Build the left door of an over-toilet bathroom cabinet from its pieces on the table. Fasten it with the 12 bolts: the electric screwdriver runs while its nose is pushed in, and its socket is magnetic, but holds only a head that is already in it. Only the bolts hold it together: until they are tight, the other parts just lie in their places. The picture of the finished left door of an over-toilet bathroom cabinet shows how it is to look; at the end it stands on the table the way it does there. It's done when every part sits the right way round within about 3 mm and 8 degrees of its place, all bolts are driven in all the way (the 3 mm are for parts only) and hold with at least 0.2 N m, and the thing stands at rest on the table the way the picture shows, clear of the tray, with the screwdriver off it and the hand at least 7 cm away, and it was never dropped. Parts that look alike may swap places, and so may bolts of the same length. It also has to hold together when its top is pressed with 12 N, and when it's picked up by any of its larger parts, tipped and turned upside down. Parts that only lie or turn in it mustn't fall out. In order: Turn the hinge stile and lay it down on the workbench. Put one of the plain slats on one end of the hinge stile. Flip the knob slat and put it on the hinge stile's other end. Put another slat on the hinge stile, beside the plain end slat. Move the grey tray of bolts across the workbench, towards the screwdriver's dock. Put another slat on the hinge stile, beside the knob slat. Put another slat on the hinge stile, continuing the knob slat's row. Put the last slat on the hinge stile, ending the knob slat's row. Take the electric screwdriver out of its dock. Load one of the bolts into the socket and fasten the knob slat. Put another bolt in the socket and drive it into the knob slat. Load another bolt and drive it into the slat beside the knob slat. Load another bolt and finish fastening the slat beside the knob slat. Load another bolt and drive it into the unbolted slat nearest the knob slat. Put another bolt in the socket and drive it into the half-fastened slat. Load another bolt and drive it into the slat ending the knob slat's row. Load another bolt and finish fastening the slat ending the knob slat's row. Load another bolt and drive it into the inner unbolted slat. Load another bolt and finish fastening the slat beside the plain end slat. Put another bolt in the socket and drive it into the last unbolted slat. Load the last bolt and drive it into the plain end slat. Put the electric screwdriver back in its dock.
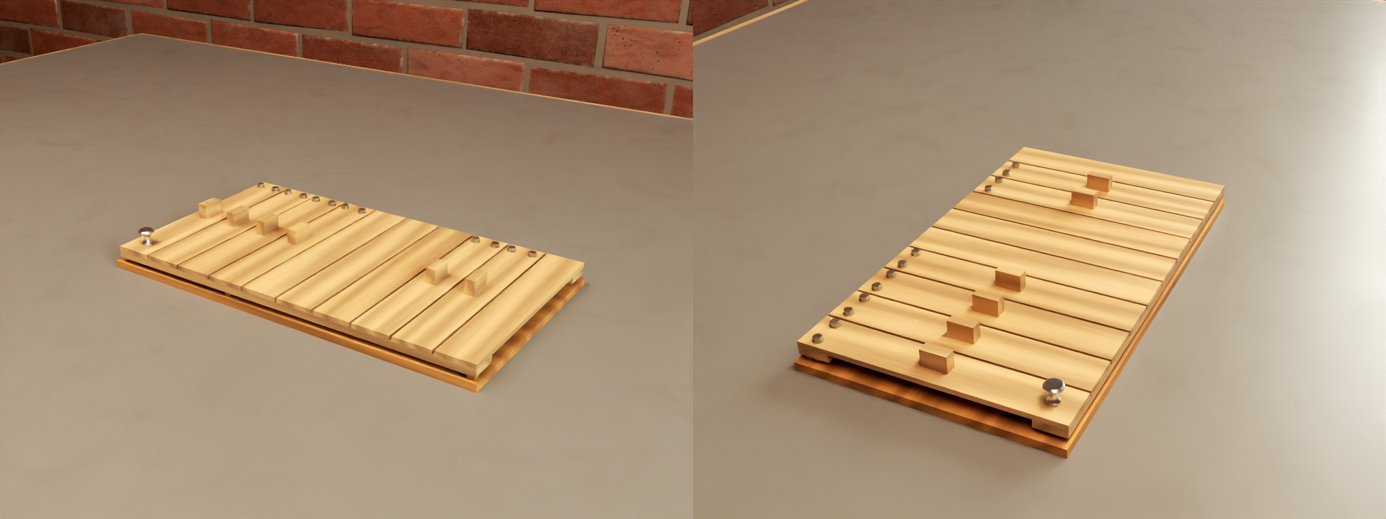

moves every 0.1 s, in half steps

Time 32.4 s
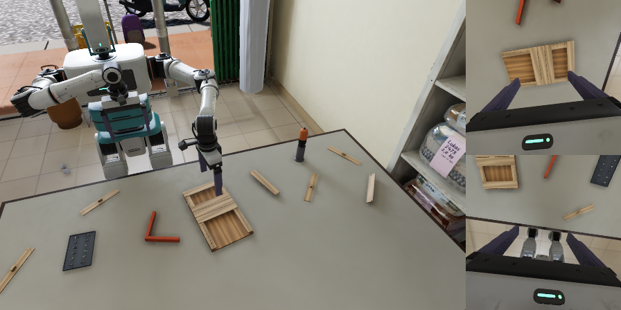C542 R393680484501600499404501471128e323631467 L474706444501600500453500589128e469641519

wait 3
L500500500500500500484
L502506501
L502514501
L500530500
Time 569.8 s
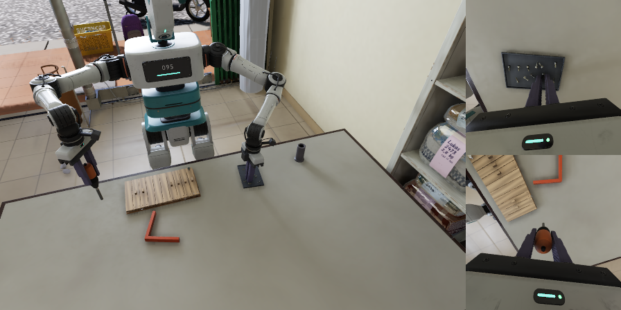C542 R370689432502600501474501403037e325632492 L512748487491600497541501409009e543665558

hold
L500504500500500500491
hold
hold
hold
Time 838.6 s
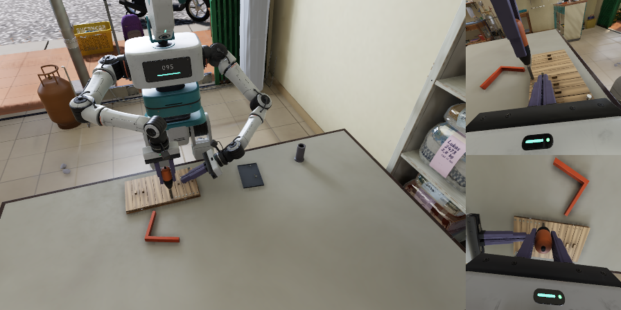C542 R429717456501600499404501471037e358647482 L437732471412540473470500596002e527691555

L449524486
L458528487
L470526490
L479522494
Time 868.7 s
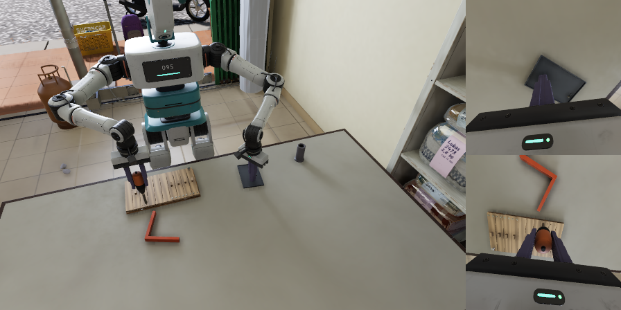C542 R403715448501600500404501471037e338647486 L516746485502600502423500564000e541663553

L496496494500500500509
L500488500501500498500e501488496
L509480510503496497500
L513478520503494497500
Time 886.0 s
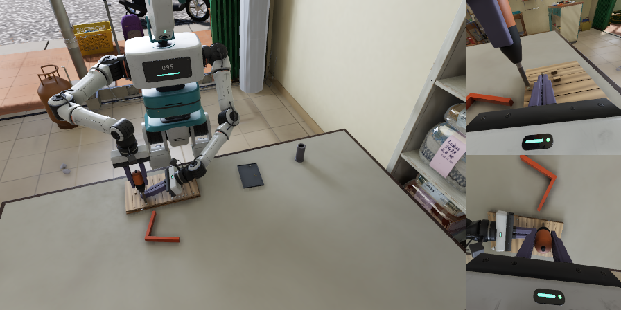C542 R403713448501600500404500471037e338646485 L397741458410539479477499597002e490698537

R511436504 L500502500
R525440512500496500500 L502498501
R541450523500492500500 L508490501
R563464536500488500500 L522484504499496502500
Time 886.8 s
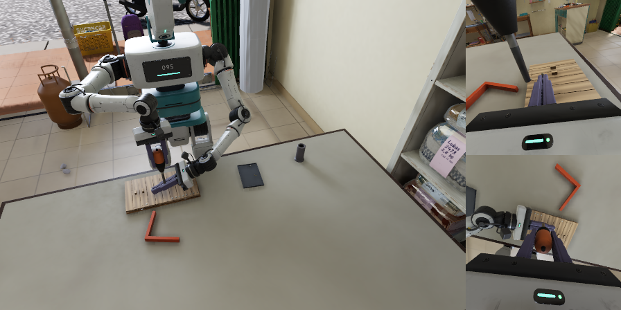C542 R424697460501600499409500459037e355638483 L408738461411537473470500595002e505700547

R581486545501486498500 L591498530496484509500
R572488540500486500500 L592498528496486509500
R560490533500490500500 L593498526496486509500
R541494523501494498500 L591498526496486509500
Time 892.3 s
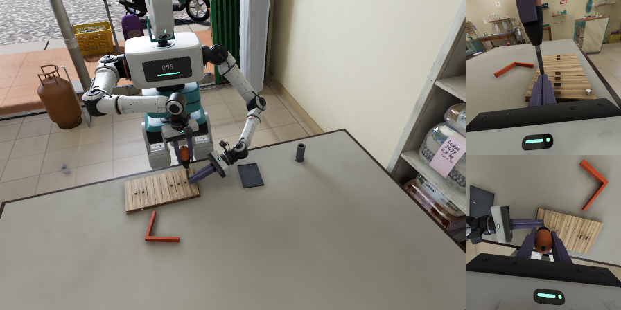C542 R446704472501600499406501467037e372641483 L446735473415525453451499587002e524702575

R495502502501534498500
R495502502500534500500
R498502499499534502500
R499502497501534503500
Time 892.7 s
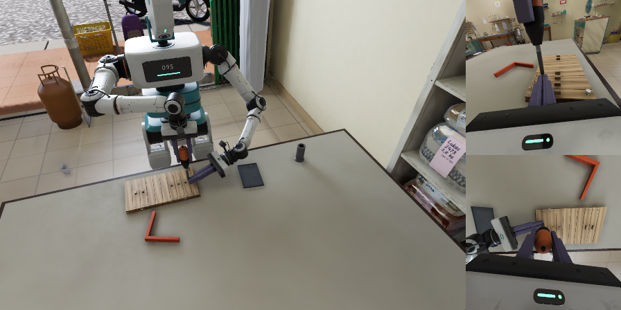C542 R445704472501600499400501492037e371641483 L446735473415525453451499587002e524702575

R499502497502534501500
R500502500500534500500
R501502503499534502500
R503500503499534502500
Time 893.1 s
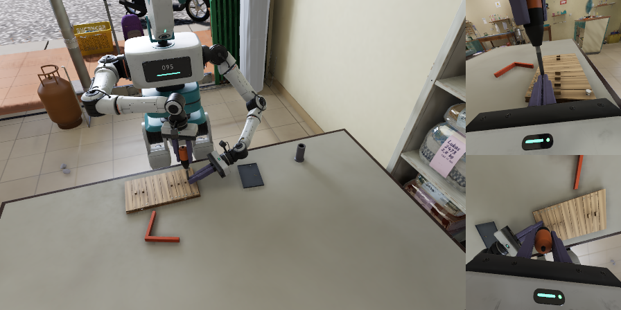C542 R446704472500600499402501519037e371641483 L446735473415525453451499587001e524702575

R501500503500534500500
R499498502500534500500
R499498502501534498500
R500500500502534501500
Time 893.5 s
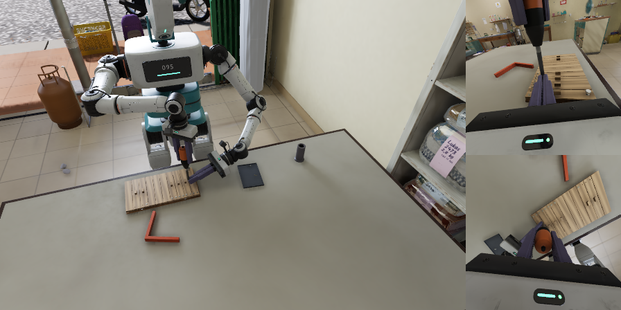C542 R445704473500600498410501544037e371641483 L446735473415525453451499587001e524702575

R500500500502534501500
R500500500500530500500
R500500500500518500500
hold
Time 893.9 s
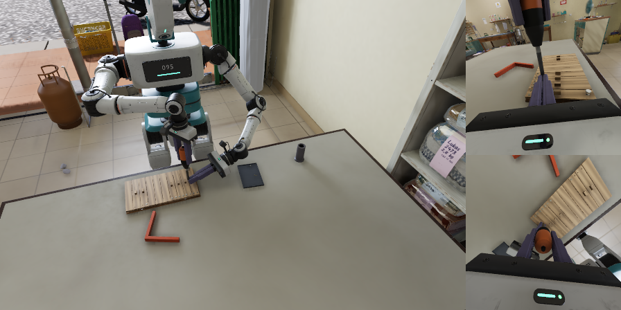C542 R445704472500600499419500559037e371641483 L446735473415525453451499587001e524703575

hold
hold
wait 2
R500498500500488500500
R500496500500468500500
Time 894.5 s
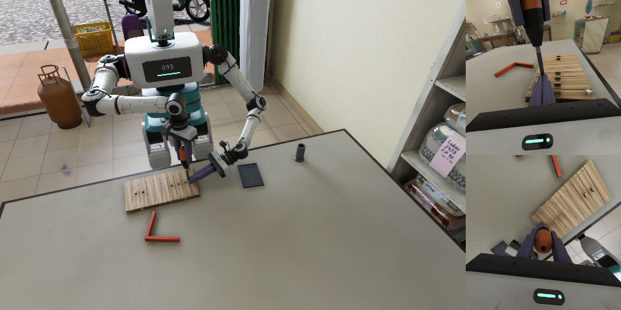C542 R445704472500600499415500553037e372641483 L446735473415525453451499587001e524703575

R500496500500452500500
R500498500500444500500
R500498500500440500500
R500500500500438500500
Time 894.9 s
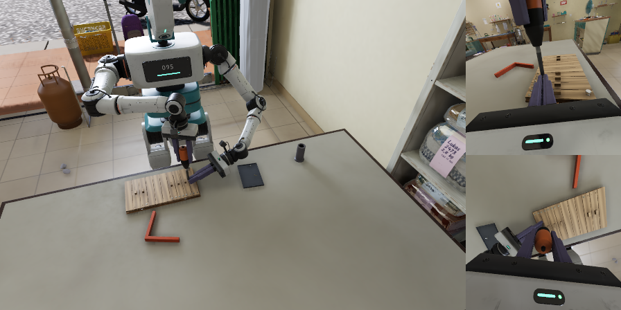C542 R446704472500600499401501513037e371641483 L446735473415525453451499587002e524703575

R500500500500454500500
R500498500500480500500
hold
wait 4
R498500499
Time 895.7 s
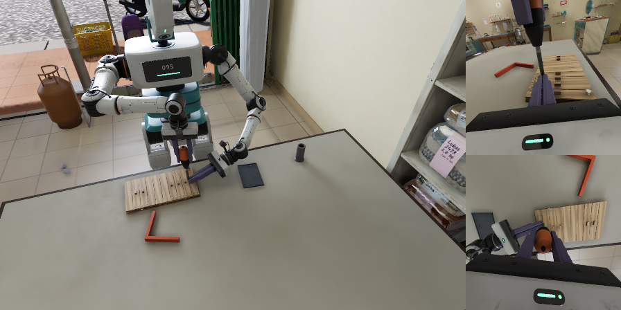C542 R446704472501600499400501498037e371642483 L446735473415525453451499587002e524703575

R496500499
R499500497
hold
R504500501
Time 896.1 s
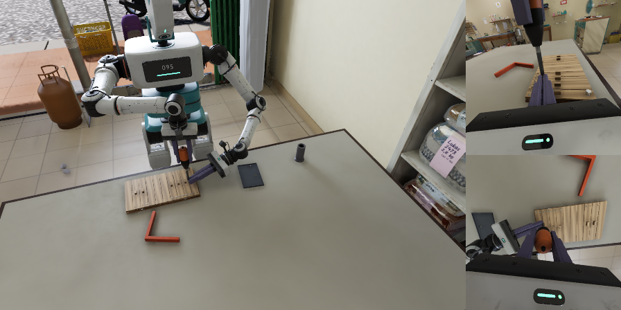C542 R446705472501600500400501498037e371642483 L446735473415525453451499587002e524703575

R505498504498502499500
R502498505500514500500
R500498504500528500500
R499500504501534498500
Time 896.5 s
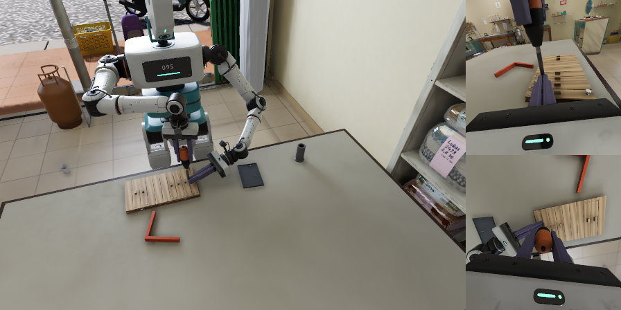C542 R446704473500600498400500509037e372641483 L446735473415525453451499587002e524703575

R495500502501534498500
R496500499503534499500
R497498497502534501500
R501498498502534501500
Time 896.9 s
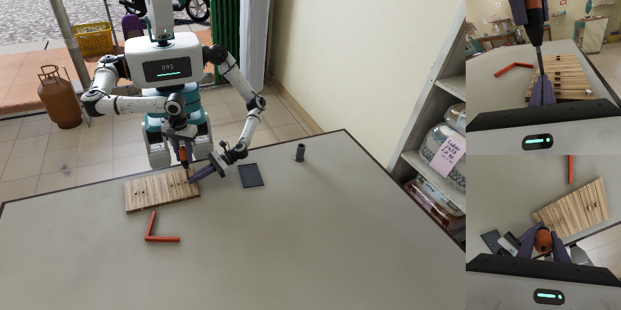C542 R445705472501600499405501532037e371642483 L446735473415525453451499587002e524703575

R503498499500534500500
R502500501500534500500
R502500501500534500500
R501498503500534500500
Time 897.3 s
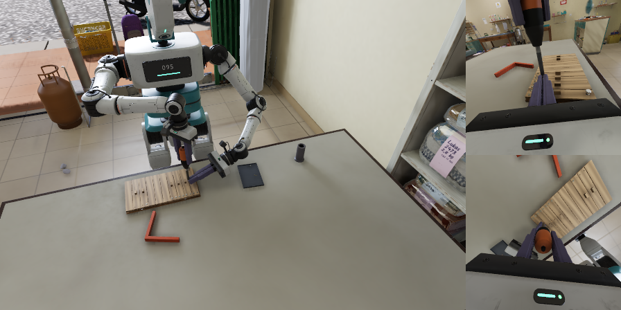C542 R445705472500600499418500558037e371642483 L446735473415525453451499587002e524703575

R500498504500534500500
R499498504500534500500
R497498503501534498500
R497498501501534498500
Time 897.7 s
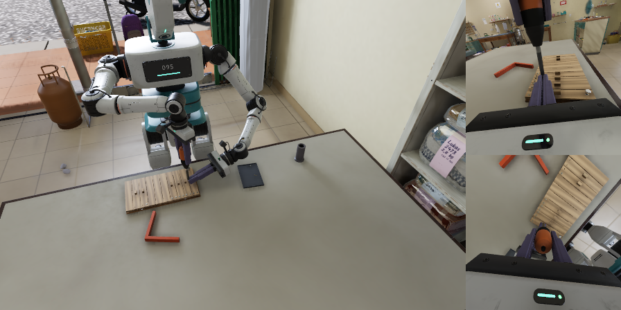C542 R445704473500600498437501577037e371641483 L446735473415525453451499587001e524703575

R498498499502534501500e502494501
R501500498502534501500
R500498500500532500500
R500498500500520500500
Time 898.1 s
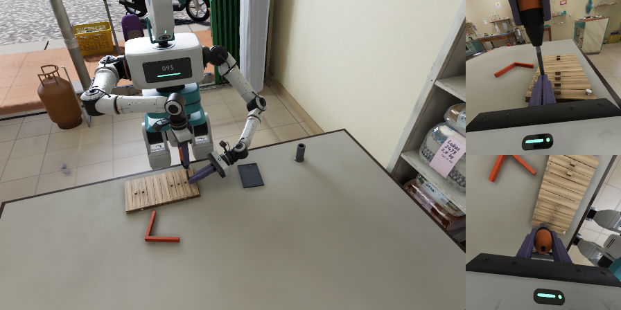C542 R445704473500600499458501591037e371641483 L446735473415525453451499587001e525703575

hold
hold
hold
R499498502
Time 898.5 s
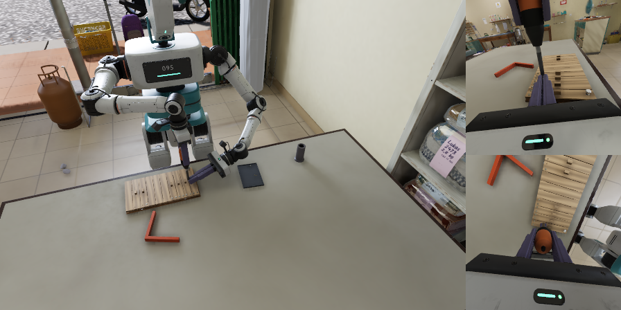C542 R445704473500600499461501592037e371641483 L446735473415525453451499587002e525703575

hold
R500498500500492500500
R500498500500474500500
R500498500500456500500
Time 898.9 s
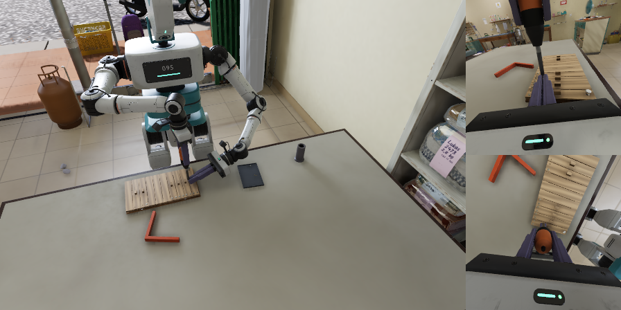C542 R445704473500600499453501588037e371641483 L446735473415525453451499587002e525703575

R500498500500446500500
R500498500502440501500
R500498500502438501500
R500498500499448502500
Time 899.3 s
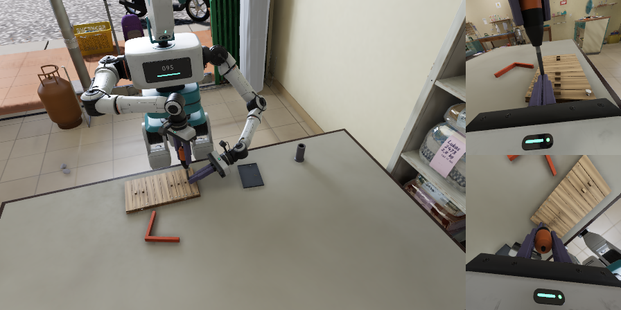C542 R445704472500600499420501559037e371641483 L446735473415525453451499587001e525703575

R499498502499472502500
hold
R498498499500500500500
hold
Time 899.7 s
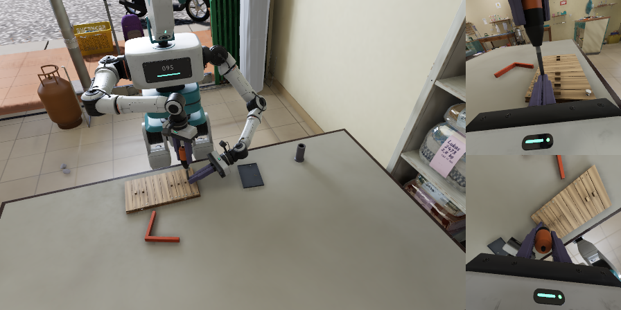C542 R445704472500600499413501549037e371641483 L446735473415525453451499587001e525703575

hold
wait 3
L500500500500500500514
L500500500500500500509
hold
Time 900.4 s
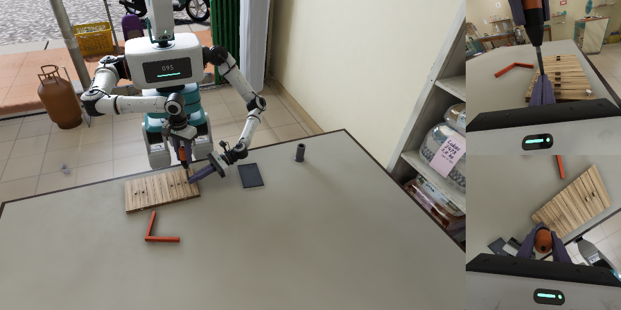C542 R445704472500600499413501549037e371641483 L446735473415525453451499587001e524703575

hold
hold
hold
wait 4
L502500501
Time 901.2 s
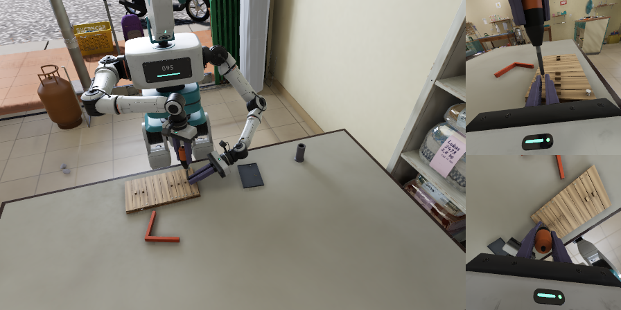C542 R445704472500600499413501549037e371641483 L446735473415525453451499587010e524703575

L507500505
L516498509501500496500
R498496499500498500500 L529498514501500492500
R487496495500492500500 L549500517503502482500
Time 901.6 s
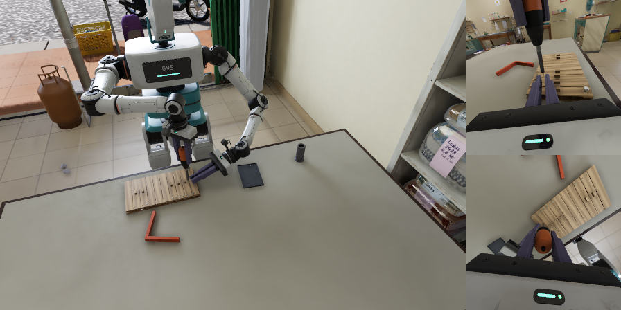C542 R445704472500600499413501549037e371641483 L450735475416528453451500587010e527701577

R471494486500486500500 L567502520507502471500
R452498474500478500500 L582502522510504459500
R435502468500468500500 L591504526512508449500
R425506461502462501500 L597504526514510443500
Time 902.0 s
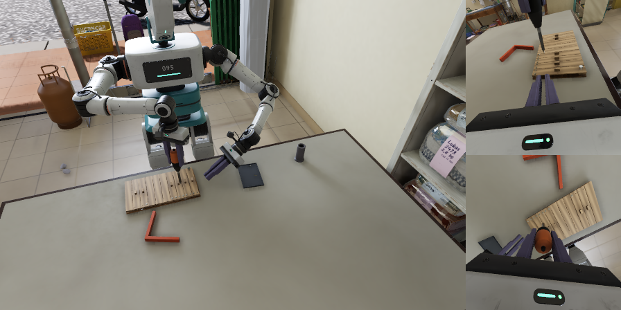C542 R435704467501600499406501533037e362641482 L467735480427554458455509589010e541686577

R419508455502460501500 L600502525517510442500
R418510452500460500500 L598502524519510443500
R418512452499458502500 L597502526519512443500
R419512455499458502500 L595502527520514444500
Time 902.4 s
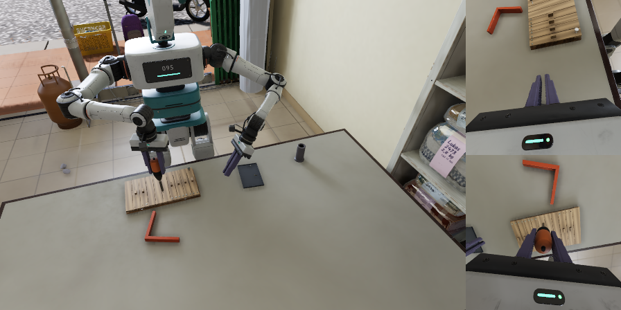C542 R417707457501600499400501502037e347643483 L489736485455585472468514594010e547673574

R421510456500460500500 L595502527522514444500
R429508461500466500500 L594502524524516445500
R443508471500472500500 L594504523525516448500e491476453
R462510481499480502500 L584508521522514455500
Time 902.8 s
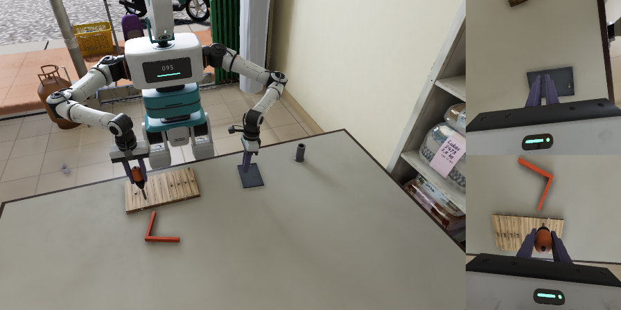C542 R402710448501600500403501476037e336645486 L510736490492599490483508598010e546667566

R480510490499490502500 L572514518519512464500
R491508496 L552520514513508477500
R499504497 L532520511507504488500
L516518509504502495500
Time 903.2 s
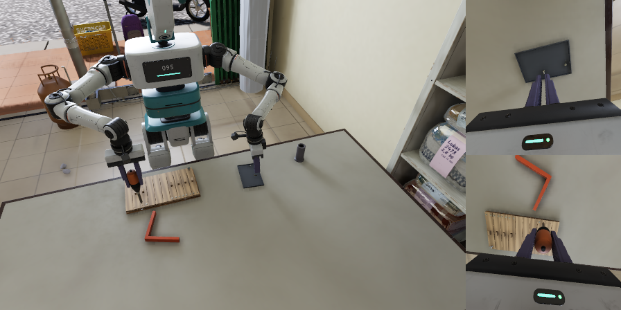C542 R399712447501600500404501472037e335645486 L522740493510599500489501599010e545666562

L505512504
hold
L500502500
hold
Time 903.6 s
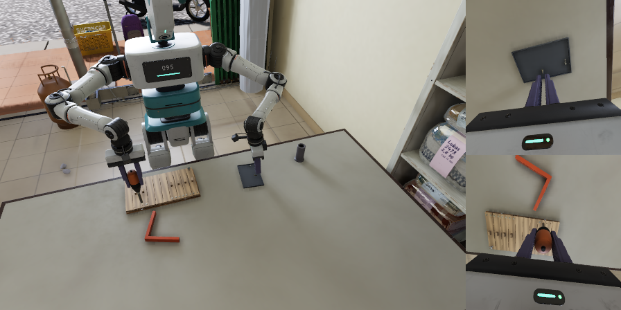C542 R399712447501600500404501472037e335645486 L523741494511599501490500599010e545667562

R500498500 L500500500
hold
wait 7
R500498500498498499500
hold
